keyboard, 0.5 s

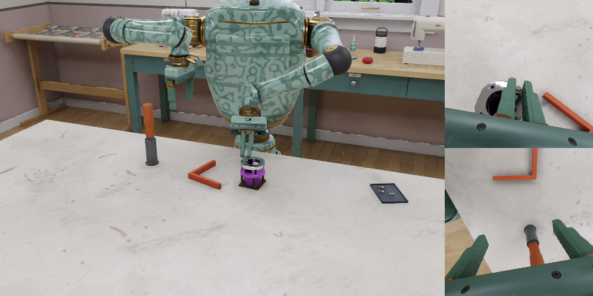R -141 464 1450, -1 100 0, -44 0 -90, 96. L 64 591 1309, -13 66 -74, -98 1 18, 11. Base. Camera 705, -1 40 92, 100 1 0

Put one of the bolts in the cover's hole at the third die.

L> a5 f5 s6 l1 x10
